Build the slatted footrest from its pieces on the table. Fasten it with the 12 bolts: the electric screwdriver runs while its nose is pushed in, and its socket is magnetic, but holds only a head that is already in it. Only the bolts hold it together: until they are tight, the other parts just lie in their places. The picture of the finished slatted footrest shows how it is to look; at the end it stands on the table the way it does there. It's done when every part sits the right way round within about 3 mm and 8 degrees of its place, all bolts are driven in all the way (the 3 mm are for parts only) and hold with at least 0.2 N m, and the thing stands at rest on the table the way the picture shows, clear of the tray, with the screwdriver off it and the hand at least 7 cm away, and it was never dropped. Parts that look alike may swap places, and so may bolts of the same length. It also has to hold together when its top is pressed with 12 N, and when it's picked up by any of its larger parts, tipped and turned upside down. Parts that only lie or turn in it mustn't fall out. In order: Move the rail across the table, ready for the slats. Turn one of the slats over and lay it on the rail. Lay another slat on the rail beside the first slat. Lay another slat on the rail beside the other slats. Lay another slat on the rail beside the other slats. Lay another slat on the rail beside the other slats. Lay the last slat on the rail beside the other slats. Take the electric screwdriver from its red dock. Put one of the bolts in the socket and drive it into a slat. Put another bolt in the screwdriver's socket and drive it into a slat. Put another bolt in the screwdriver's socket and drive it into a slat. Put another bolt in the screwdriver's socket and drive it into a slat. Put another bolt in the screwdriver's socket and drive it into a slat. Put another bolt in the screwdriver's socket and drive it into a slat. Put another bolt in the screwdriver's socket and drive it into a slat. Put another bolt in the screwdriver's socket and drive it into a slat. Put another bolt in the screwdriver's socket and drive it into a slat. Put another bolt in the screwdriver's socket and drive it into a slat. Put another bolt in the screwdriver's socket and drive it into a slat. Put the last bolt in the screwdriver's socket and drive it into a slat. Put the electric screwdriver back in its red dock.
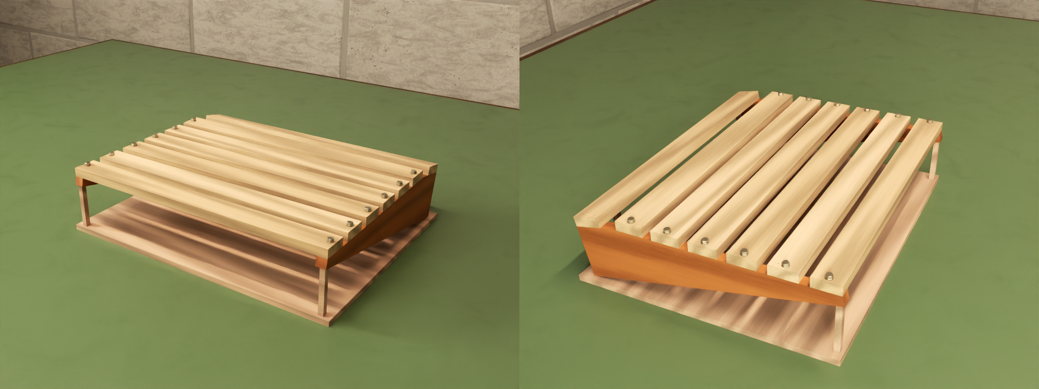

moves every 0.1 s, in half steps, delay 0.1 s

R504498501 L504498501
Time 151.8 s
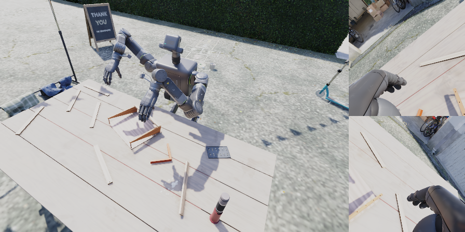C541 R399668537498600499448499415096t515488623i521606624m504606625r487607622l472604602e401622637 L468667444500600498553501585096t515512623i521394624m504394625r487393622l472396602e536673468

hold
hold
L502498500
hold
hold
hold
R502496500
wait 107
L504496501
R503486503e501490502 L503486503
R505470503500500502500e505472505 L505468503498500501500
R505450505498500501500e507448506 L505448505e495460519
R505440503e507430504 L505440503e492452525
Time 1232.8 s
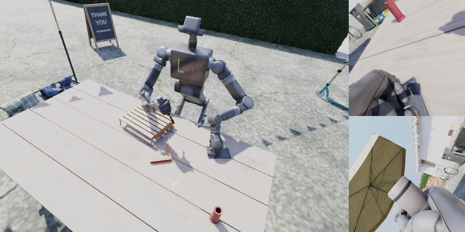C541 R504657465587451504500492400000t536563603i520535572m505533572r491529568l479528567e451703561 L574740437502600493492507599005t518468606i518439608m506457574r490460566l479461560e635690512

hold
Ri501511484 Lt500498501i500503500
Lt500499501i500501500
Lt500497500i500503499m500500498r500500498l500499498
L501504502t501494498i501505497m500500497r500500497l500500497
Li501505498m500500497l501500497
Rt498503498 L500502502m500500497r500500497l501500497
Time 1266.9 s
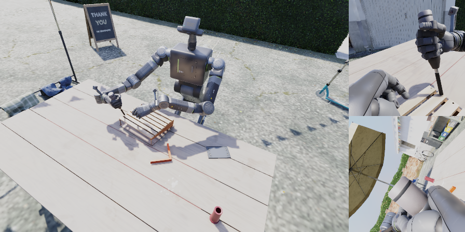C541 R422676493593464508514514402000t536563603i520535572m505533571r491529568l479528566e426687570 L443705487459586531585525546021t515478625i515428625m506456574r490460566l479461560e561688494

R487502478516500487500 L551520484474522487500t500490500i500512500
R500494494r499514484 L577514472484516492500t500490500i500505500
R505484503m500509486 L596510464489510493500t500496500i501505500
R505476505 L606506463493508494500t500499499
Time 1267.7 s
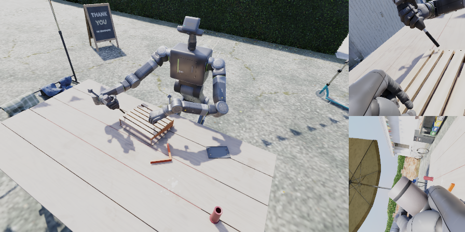C541 R419672489589455504515522404000t536563603i520535572m505533571r491529568l479528566e425685568 L476711475474595517595521523000t516460622i518450623m507456572r490460564l479461558e591685488

R531454493498502500500 L607512459495508495500t501486495i502513494m500500497r500500497l501499497
R550460488496504499500m500510487 L610512457493508494500t502488495i502512494m500500497
R572470483492504498500l500511480e522540518 L610510455493508494500t500505502i497492502m500500504r500500502l500500503
R590478477490504500500 L608510455495508495500t500505502
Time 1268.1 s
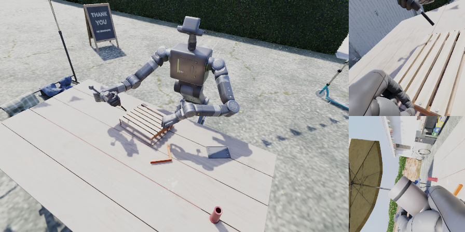C541 R425665487589454504514520403000t536563603i520535572m505533571r491529568l479528566e428691571 L498714467479597514597518517000t515459622i517450623m507456569r490460561l479460555e607682489

R601486476490506500500 L608508455495506495500
R605488477490506498500 L610508457495506495500i499497501r500500502
R605490477490506498500 L614510458494508492500l500500501
R603490476490506500500 L612510458494508492500r500500502
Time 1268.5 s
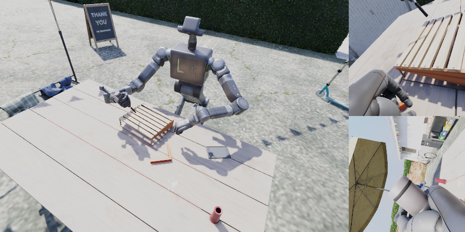C541 R443663483588453504512514402000t536563603i520535572m505534571r491529568l479528566e434698573 L517716459483598512598516513000t515464624i516442625m507456574r490460565l479461559e618679492

R603490474490506500500 L608508457495508495500
R605490475490506498500r498514484 L606506456495508495500e546474516
R605488477490506498500 L603508458493508494500
R605488477490506500500e544520488 L603508458493506494500
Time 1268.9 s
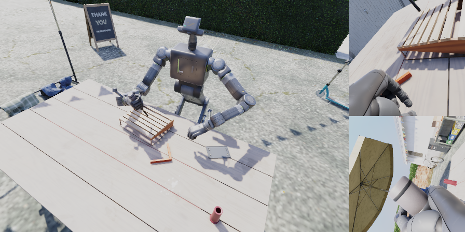C541 R463661477588452504508507401000t536563603i520535572m505534571r491529568l479528566e445705571 L539718450487599509599512507000t515464624i516442625m507456574r490460566l479461560e629675496

R605488477490506500500e534510488 L605510460494506492500
R603490474490506498500 L602508462494508492500
R605490475490506498500 L605504460494508492500
R601492476492506498500 L607504459495508495500
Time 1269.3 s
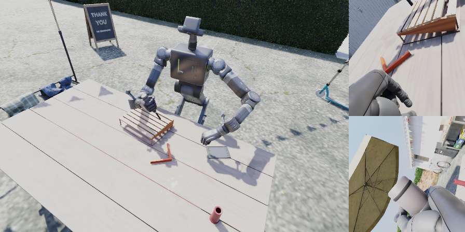C541 R487659471587450504504499400000t536563603i520535571m505534571r491529567l479528566e458709566 L562720440492600504600508500000t515464624i516442625m507456574r490460566l479461560e636670499

R587490481492506500500l499511481e552506480 L605504458495508495500
R570492485494504500500 L599508461493508494500
R548492489494504500500 L587504464493506494500
R528494495 L573504473495504495500
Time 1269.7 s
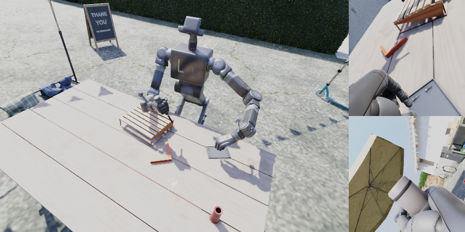C541 R504658466586450504501493400000t536563603i520535571m505534571r491529567l479528566e468710562 L583722431495600501600505495000t515464624i516442625m507456574r490460566l479461560e637669499

R511496499 L550502482497504495500
L530500489
R499496504 L513498497
hold
